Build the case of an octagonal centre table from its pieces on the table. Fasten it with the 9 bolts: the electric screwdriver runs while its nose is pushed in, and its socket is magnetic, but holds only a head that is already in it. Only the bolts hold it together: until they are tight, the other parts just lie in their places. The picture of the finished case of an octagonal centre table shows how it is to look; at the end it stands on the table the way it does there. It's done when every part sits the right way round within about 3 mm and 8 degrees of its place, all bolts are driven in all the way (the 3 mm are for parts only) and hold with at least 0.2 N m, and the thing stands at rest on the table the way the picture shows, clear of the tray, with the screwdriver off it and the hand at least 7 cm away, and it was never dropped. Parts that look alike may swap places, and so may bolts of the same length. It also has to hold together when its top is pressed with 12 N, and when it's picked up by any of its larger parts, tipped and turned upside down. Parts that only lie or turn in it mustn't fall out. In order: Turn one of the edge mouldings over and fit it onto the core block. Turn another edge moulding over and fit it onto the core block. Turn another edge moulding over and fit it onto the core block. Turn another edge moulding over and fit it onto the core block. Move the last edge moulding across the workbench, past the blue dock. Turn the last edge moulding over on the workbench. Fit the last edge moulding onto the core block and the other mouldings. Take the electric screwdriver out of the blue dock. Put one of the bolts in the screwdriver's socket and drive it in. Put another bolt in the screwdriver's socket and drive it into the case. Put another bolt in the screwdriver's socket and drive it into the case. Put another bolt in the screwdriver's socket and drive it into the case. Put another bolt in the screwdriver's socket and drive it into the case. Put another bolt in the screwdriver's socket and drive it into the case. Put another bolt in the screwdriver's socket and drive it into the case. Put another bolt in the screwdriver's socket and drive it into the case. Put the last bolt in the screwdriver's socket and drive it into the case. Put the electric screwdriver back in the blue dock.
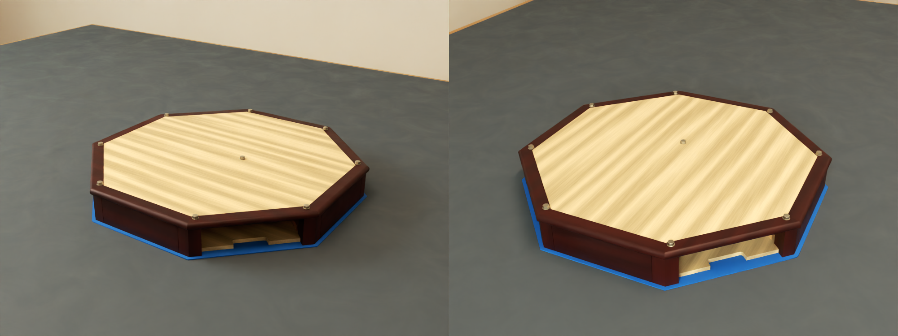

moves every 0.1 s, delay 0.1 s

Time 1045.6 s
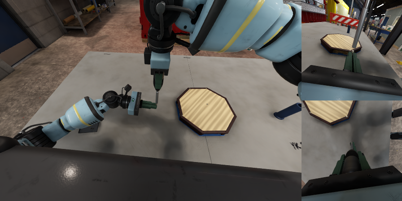C554 R509570317500600501492501400037e581527293 L509608317599515493493499400001e397598271 E505554

R499505500
R499503500
R500501499
hold
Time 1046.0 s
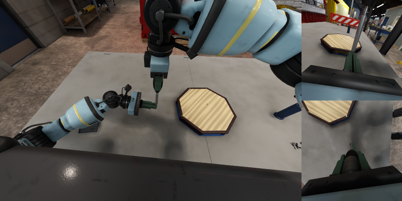C554 R509572317500600500492500400037e581528293 L509608317599515493493499400001e397598271 E505554

hold
R500499500
hold
hold
hold
R500499500
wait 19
R500500500
hold
R500501501
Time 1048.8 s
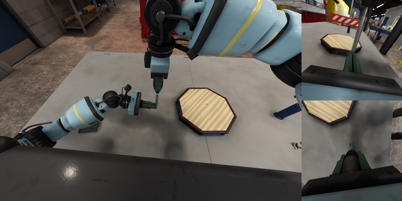C554 R509572317500600501492501400037e581528293 L509608317599515493493499400001e397598271 E505554

hold
hold
R500500500501501500500
R500500500501512500500
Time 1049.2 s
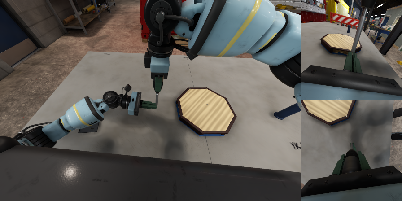C554 R509572317500600500492500400037e581528293 L509608317599515493493499400001e397598271 E505554

R500500500500527500500
R500500500500536500500
R500500500501536500500
R500500499501512500500
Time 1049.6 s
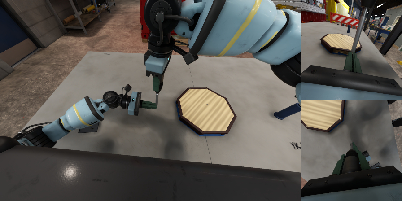C554 R509572317500600500452500412037e581527293 L509608317599515493493499400001e397598271 E505554

R501500500500481500500
R500500500500465500500
R500500500500461500500
R499499499500461500500
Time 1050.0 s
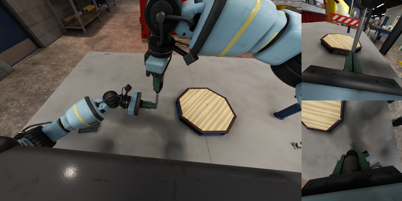C554 R509572317500600500478500402037e581529293 L509608317599515493493500400001e397598271 E505554

R500499499500462500500
R500500499500462500500
R500500500500467500500
R500499500500494500500
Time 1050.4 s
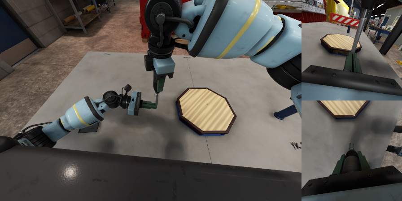C554 R509572317500600501535501406037e581531293 L509608317599515492492500400001e397598271 E505554

R500499500500523500500
R500500500500536500500
R500500500500535500500
R500500500500521500500
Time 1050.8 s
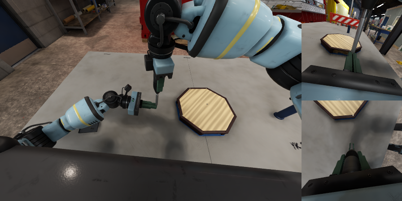C554 R509573317500600501504501400037e581530293 L509608317599515493492499400001e397598271 E505554

R500499500500507500500
hold
hold
hold
hold
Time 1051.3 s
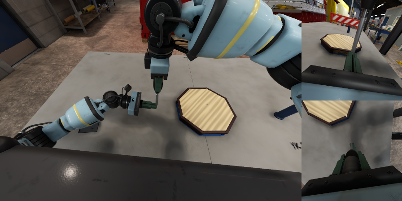C554 R509572317500600501492501400037e581530293 L509608317599515493493499400001e397598271 E505554

Re498515503
R500500500 Le500500500
hold
hold
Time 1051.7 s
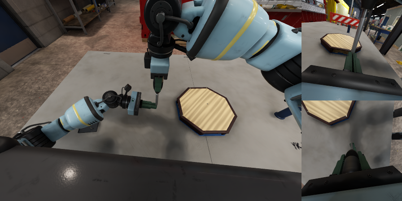C554 R509572317500600501492501400037e581533294 L509608317599515493493500400001e397598271 E505554

hold
hold
hold
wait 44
L500500500500500500514
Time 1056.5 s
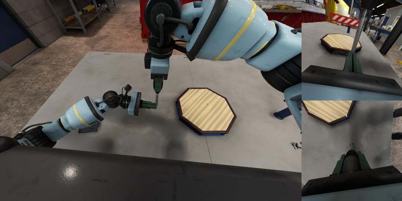C554 R509573317500600500492501400037e581533294 L509608317599515493493499400001e397598271 E505554

L500500500500500500505
hold
L499501500500500500497
R500498500 L498501500500500500507
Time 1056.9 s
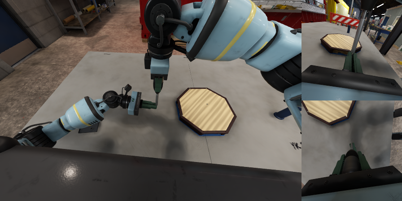C554 R509573317500600501492501400037e581533294 L509608317599515493493500400007e397598271 E505554

R500496500e501494499 L495501500499500500500
R501493499 L491500500497499501500
R504491498 L486499499493498504500
R507490497e508488496 L482498497488497507500
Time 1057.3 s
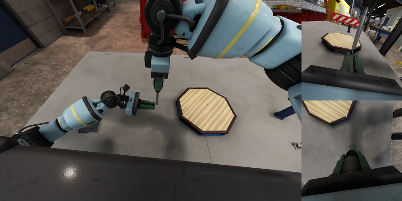C554 R510570316500600501492501400037e582531293 L505608317598517493494494400010e393596270 E505554

R514489496e515483493 L477498497482495510500
R522489494 L473499496476493513500
R530493491 L470500493471490516500
R536496489 L468500491468488518500
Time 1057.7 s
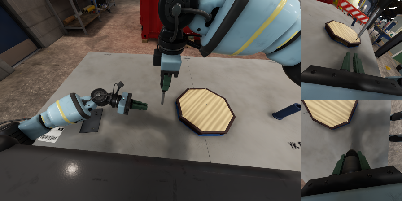C554 R519569314500600501492501400037e591528290 L494609316594533495509460409010e382584270 E505554

R539497488 L467499491467485519500
R542499488 L466501491467482519500
R543501488e539503479 L466502492468480519500
R543502488 L466503493469478519500
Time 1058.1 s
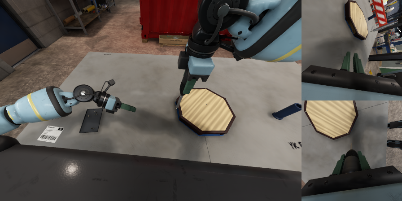C554 R537568309500600501492501400037e608530282 L479609311583556496545430445010e372567268 E505554

R543501489 L466504492471476519500
R543501489 L466503492473474518503
R544505489 L466505492474472518500
R544506488 L466505492476471518496
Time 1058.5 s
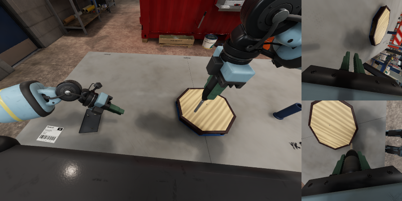C554 R557569304500600501492501400037e624533270 L464610308565576497576435499013e366558263 E505554

R544507488e530506465 L466506492478469518500
R543508487 L466506492480467518500
R542508488 L466508493482466518500
R541510489 L466510493484466518500
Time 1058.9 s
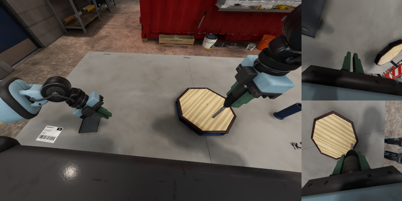C554 R576573298500600501492501400037e636536254 L448612304544590498576464554008e363554259 E505554

R539514490 L466511493487464517500
R537517490 L466511493490464517500
R531518491 L467512492492464517500
R524518493 L471512493494465516500e499497498
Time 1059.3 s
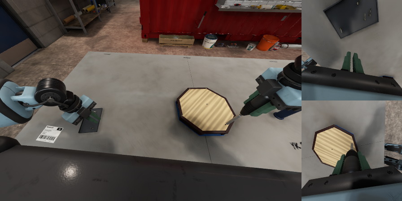C554 R592580294500600500492500400037e643540238 L434618300520598500540492591008e361552255 E505554

R517516495 L476512495496470513500
R510513497 L481510496498476511500
R505509498 L487508496498483508500
R502505499 L493505498499489505500
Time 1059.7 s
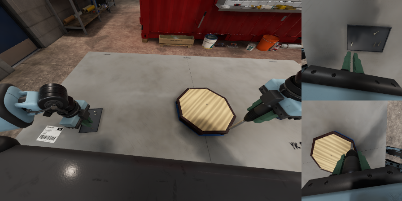C554 R597587292500600500492500400037e645542232 L425622298503600500504500600008e362553255 E505554

L496503499
hold
L500500500500500500500
R500499500
hold
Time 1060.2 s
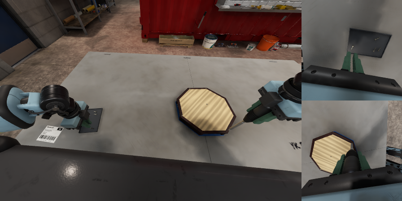C554 R598588292500600500492500400037e645543232 L424623298501600499500501600008e362553255 E505554

hold
hold
hold
hold
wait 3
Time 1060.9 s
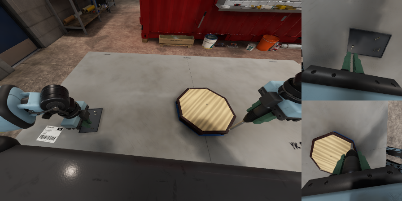C554 R598588292500600500492500400037e645543232 L424623298501600499500501600008e362553255 E505554

hold
hold
hold
hold
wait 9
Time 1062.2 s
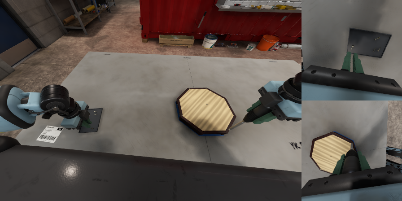C554 R598588292500600500492500400037e645543232 L424623298501600499500501600008e362553255 E505554

hold
hold
hold
hold
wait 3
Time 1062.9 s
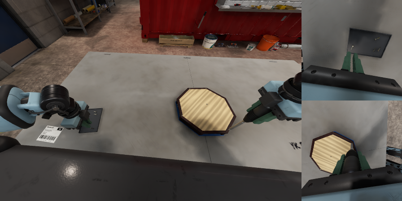C554 R598588292500600500492500400037e645543232 L424623298501600499500501600008e362553255 E505554

hold
hold
hold
hold
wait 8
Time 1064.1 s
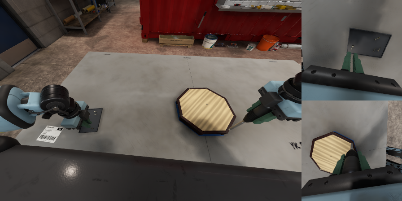C554 R598588292500600500492500400037e645543232 L424623298501600499500501600008e362553255 E505554

hold
hold
hold
hold
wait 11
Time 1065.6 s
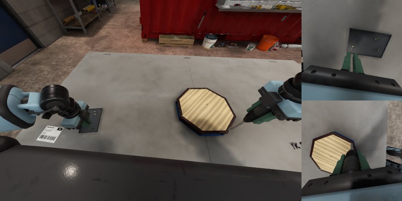C554 R598588292500600500492500400037e645543232 L424623298501600499500501600008e362553255 E505554

hold
hold
hold
hold
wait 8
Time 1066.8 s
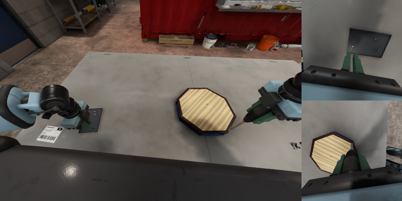C554 R598588292500600500492500400037e645543232 L424623298501600499500501600008e362553255 E505554

hold
hold
hold
hold
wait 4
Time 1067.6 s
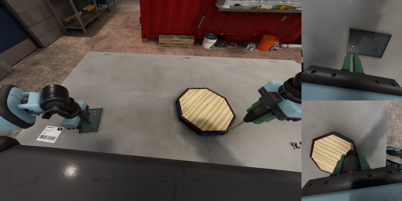C554 R598588292500600500492500400037e645543232 L424623298501600499500501600008e362553255 E505554

hold
hold
hold
hold
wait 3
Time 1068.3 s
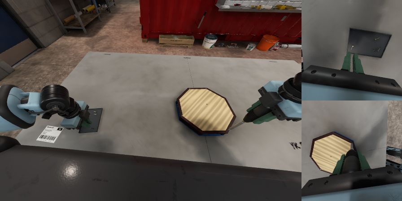C554 R598588292500600500492500400037e645543232 L424623298501600499500501600008e362553255 E505554

hold
hold
hold
hold
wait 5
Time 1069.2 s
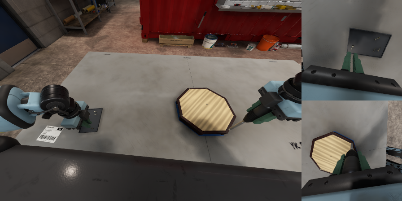C554 R598588292500600500492500400037e645543232 L424623298501600499500501600008e362553255 E505554

R499500499 L500504500500498500500
R497501499 L500510500500494500500
R496503499 L500518499500493500500
R495505499 L499524499500493500500
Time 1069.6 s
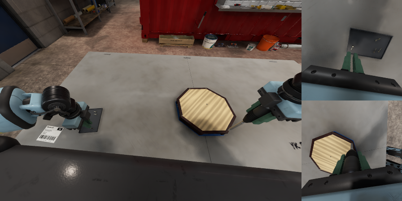C554 R597589292500600500492500400037e645543232 L424626298501600499494501600008e362555256 E505554

R495506499 L499523499500494500500
R498504499 L499517500
R500502500 L500511501
R500501500 L501506501
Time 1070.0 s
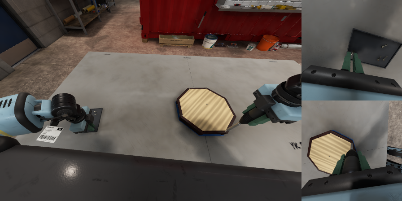C554 R596591292500600500492500400037e645543233 L424635298501600499488501599008e363557257 E505554

L501503500
R500500499
hold
hold
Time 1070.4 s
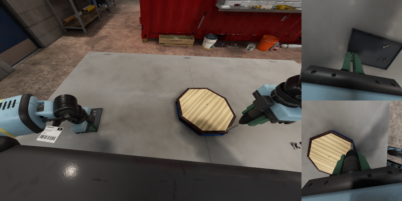C554 R595592292500600501492501400037e645544233 L424636298500600500488501599008e363558257 E505554

L500501500500500500492
hold
hold
hold
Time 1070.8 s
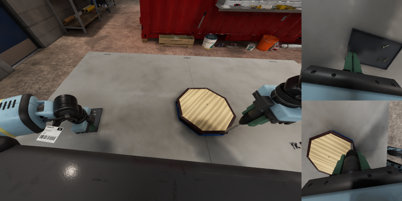C554 R596592291500600500492500400037e645544233 L424636298500600500488500599001e363558257 E505554

hold
hold
hold
hold
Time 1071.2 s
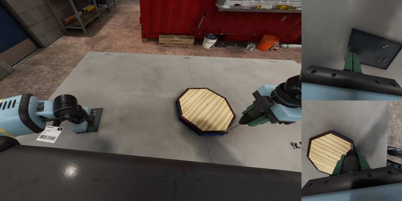C554 R596592291500600500492500400037e645544233 L424636298500600500488500599001e363558257 E505554

hold
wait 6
R500499501
hold
R499500501
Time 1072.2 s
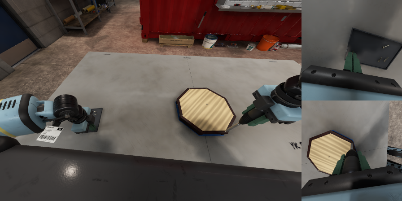C554 R596592292500600500492500400037e645544233 L424636298500600500488500599001e363558257 E505554

R499500502
hold
hold
R500500500
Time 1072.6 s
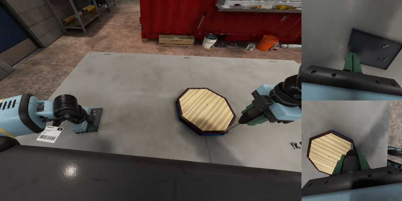C554 R595592292500600500492500400037e645544233 L424636298500600500488500599001e363558257 E505554

hold
R500500499
hold
hold
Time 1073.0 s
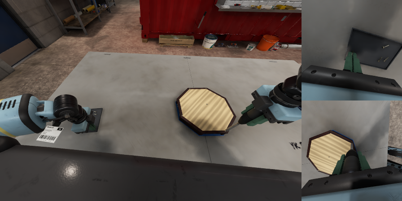C554 R595592292500600500492500400037e645544233 L424636298500600500488500599001e363558257 E505554

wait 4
Re500514501
Le500498501
hold
hold
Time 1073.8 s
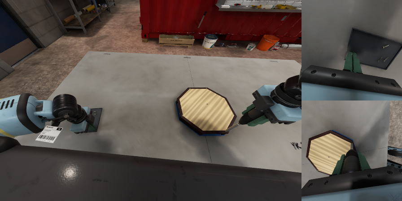C554 R595592292500600501492501400037e645546233 L424636298500600500488500599001e363557257 E505554

hold
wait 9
R500500500
R500501500
R500502500
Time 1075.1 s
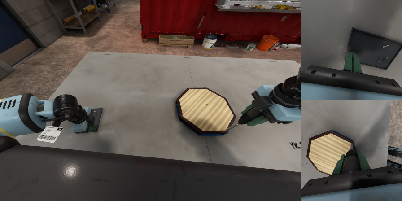C554 R596593292500600500492500400037e645547233 L424636298500600500488500599001e363557258 E505554

hold
R500500499
R500500499
hold
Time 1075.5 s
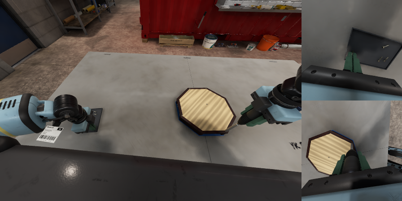C554 R596593292500600501492501400037e645547233 L424636298500600500488500599001e363557258 E505554

hold
hold
hold
hold
hold
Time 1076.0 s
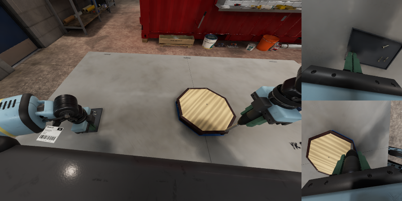C554 R596593292500600501492501400037e645547233 L424636298500600500488500599001e363557258 E505554

hold
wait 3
R499500500
R499502500
R500504500
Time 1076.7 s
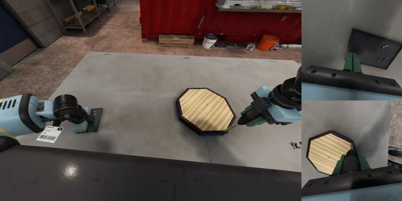C554 R595594292500600501492501400037e645547233 L424636299500600500488500599001e363557258 E505554

R500504500
R500503500
R500504500
hold
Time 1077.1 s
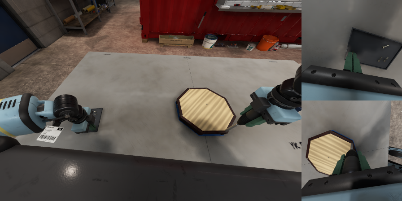C554 R596594292500600501492501400037e645547233 L424636299500600500488500599001e363557258 E505554

hold
R500503501
R500504500
R499504500
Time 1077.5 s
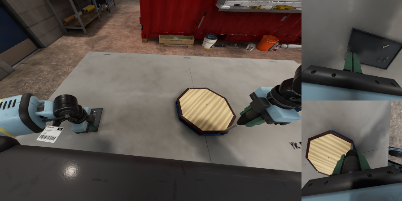C554 R596594292500600500492500400037e645547233 L424636299500600500488500599001e363557258 E505554

hold
hold
R500504499
hold
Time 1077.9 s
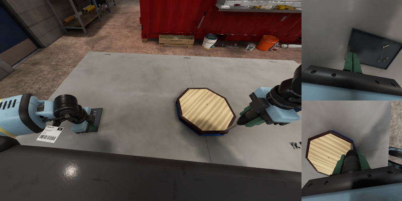C554 R595595292501600501492501400037e645547233 L424636299500600500488500599001e363557258 E505554

hold
R501503500
R501504500
hold
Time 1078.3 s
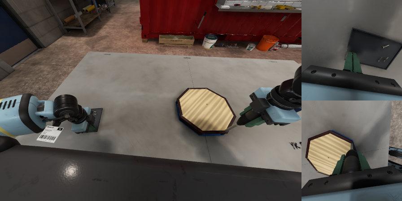C554 R596595292500600501492501400037e645547233 L424636299500600500488500599001e363557258 E505554

R500504500
hold
hold
R500504500
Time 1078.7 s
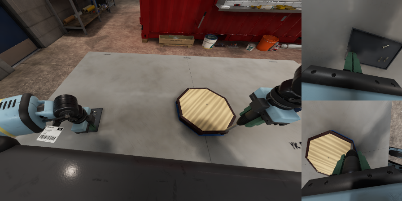C554 R596595292500600501492501400037e645547233 L424636299500600500488500599001e363557258 E505554

hold
R500504500
hold
R500504500
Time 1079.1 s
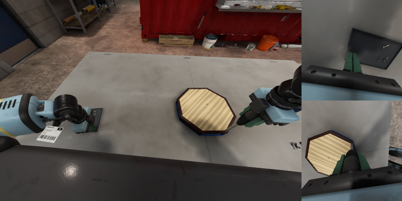C554 R596595292500600501492501400037e645547233 L424636299500600500488500599001e363557258 E505554

hold
R500504500
hold
R500504500
